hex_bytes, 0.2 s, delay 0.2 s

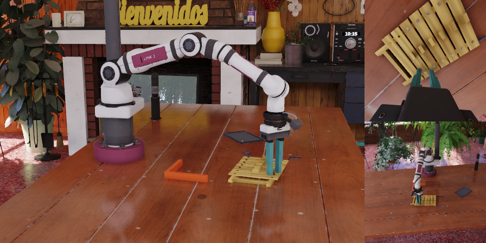R 263 486 1442, 0 100 0, 87 0 49, 20. Camera 514, 0 23 97, 100 1 0

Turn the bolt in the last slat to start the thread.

800800800800800800E60
